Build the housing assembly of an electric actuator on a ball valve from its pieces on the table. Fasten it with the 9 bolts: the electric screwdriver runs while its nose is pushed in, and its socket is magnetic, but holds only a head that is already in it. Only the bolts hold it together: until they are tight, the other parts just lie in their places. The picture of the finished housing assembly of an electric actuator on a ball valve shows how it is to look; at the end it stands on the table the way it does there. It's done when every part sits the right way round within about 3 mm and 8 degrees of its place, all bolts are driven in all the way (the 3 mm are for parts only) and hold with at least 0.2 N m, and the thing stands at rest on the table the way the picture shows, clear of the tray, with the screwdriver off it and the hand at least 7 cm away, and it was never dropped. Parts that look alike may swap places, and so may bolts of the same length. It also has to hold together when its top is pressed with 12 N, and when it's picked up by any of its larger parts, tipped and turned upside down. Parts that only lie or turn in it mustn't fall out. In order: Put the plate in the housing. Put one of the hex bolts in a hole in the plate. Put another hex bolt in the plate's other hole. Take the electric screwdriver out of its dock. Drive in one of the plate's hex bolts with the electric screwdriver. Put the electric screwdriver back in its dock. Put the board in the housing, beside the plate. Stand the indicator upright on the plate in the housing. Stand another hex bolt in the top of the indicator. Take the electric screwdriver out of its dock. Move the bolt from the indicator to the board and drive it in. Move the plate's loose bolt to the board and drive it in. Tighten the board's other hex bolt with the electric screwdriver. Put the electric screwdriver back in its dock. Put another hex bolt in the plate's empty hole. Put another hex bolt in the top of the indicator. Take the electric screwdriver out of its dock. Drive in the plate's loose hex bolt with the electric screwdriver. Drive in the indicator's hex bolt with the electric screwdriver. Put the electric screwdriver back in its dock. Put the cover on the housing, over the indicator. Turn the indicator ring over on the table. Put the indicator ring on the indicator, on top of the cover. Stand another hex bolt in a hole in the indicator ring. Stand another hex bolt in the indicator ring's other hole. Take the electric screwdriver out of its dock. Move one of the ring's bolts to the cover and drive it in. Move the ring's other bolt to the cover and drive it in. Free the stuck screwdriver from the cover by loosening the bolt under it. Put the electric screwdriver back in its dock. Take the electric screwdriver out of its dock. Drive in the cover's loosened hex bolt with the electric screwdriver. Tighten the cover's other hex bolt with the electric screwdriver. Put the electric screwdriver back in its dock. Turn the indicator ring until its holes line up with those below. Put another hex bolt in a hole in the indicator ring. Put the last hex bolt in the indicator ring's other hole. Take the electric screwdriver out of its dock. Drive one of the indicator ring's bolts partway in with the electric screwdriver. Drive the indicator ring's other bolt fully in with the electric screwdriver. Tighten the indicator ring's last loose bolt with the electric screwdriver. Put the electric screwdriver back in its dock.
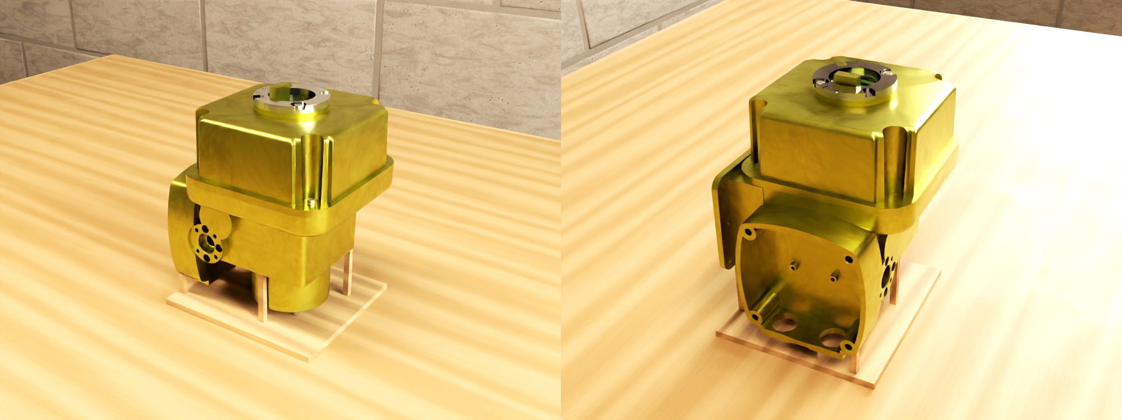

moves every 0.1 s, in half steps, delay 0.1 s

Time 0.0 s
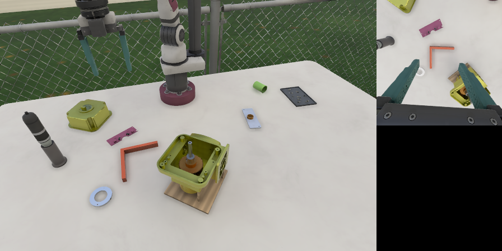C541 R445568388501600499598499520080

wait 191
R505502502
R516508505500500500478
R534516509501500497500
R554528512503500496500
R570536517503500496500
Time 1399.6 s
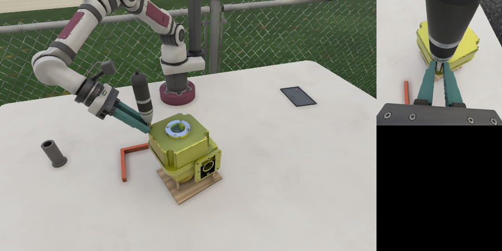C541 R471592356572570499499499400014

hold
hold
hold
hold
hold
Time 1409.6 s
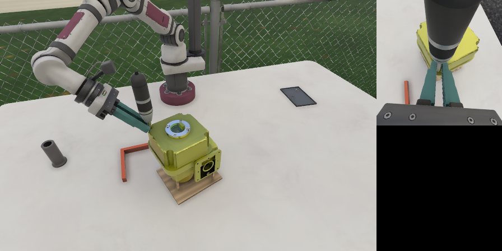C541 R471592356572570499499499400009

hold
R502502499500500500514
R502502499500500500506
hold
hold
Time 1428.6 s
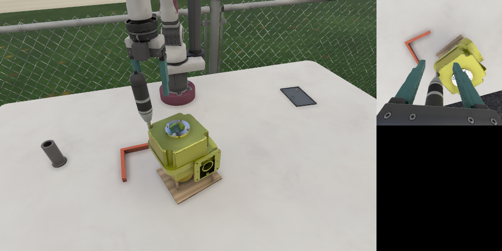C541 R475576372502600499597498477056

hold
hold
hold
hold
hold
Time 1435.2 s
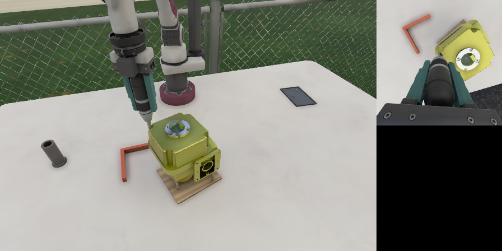C541 R471578356503600499597497477035

hold
hold
hold
hold
hold
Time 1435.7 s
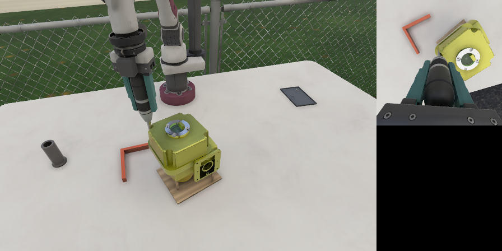C541 R471578356503600499597497477035

hold
hold
hold
hold
hold
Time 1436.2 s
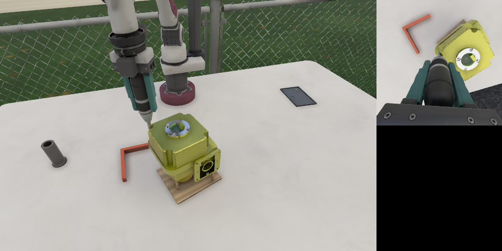C541 R471578356503600499597496477035

hold
hold
hold
hold
hold
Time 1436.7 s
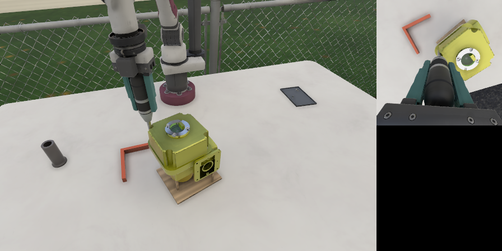C541 R471578356503600499597496477035

hold
hold
hold
hold
hold
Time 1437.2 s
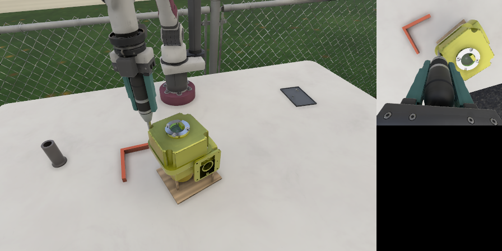C541 R471578356503600499597497477035

hold
hold
hold
hold
hold
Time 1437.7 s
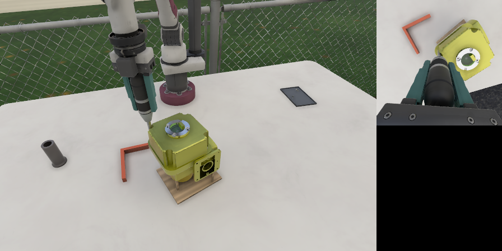C541 R471578356503600499597496477035

hold
hold
hold
hold
hold
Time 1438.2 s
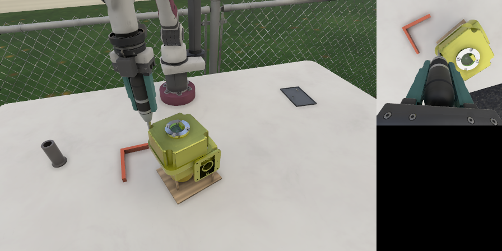C541 R471578356503600499597497477035

hold
hold
hold
hold
hold
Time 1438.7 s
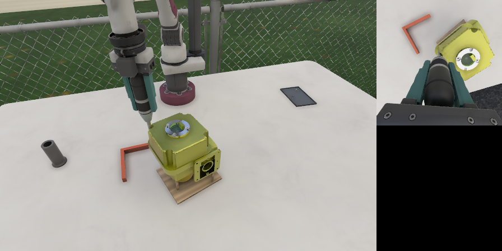C541 R471578356504600499597496477035

hold
hold
hold
hold
hold
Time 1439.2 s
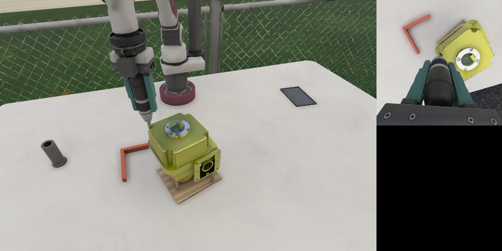C541 R471578356503600499597496477035

hold
hold
hold
hold
hold
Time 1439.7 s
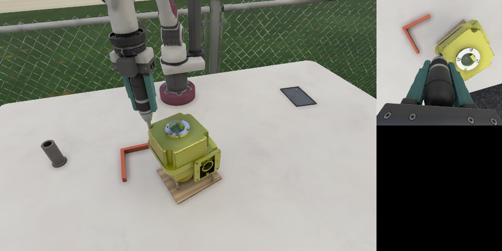C541 R471578356503600499597497477035

hold
hold
hold
hold
hold
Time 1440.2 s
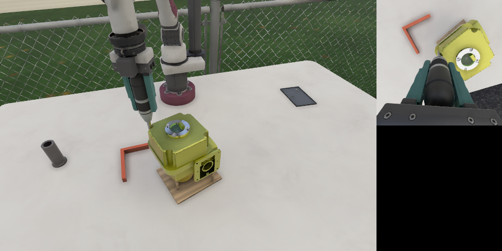C541 R471578356503600499597497477035

hold
hold
R498500501500500500500
R498500501499500498500
R498500501498500496500
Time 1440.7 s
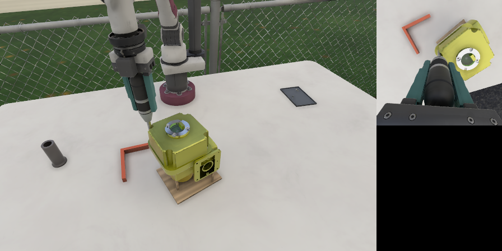C541 R471578356504600499597496477035

R498500501497500495500
R499500498498500492500
R499498498498500492500
R499498498497500490500
hold
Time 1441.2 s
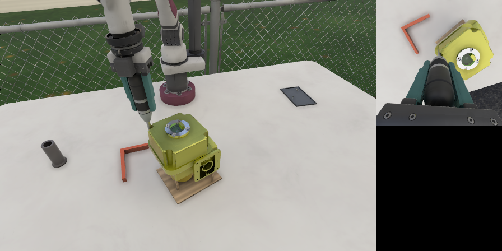C541 R470578356506600499597494477035

hold
hold
hold
hold
hold
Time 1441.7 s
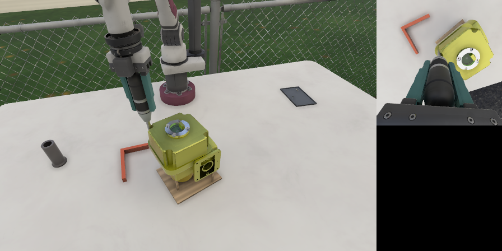C541 R470578356506600498597493477035

hold
hold
hold
hold
hold
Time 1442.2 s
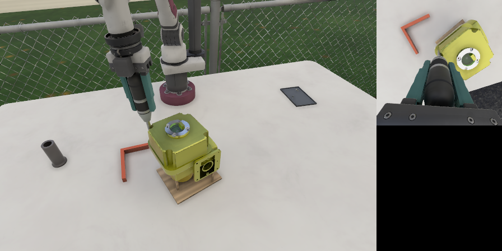C541 R470578356506600498597493477035

hold
R504498498497500490500
R504498498496500488500
R504498498495500487500
hold
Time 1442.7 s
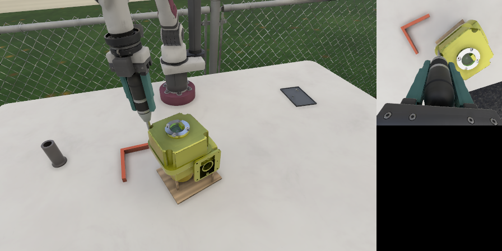C541 R470578356507600498597493477035

hold
hold
hold
hold
hold
